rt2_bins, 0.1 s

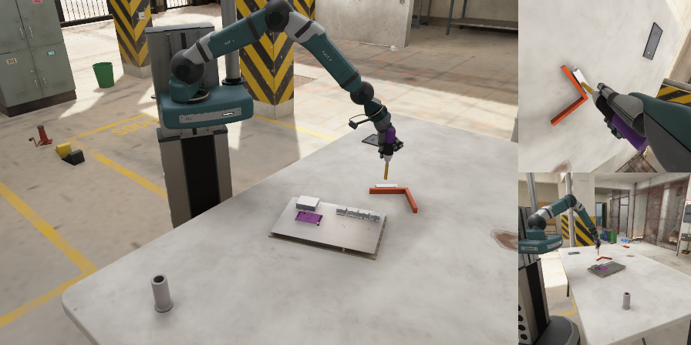R 390 629 171, 79 31 -54, -61 54 -59, 0, tips 71 93 78, 22 47 85, 5 40 72. Base. Camera 1520 -132 815, -85 21 -48, 26 96 -4

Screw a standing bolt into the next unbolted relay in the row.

0 124 132 120 128 128 129 255 128 128 128 128 128 128 128 128 128 128 128 128
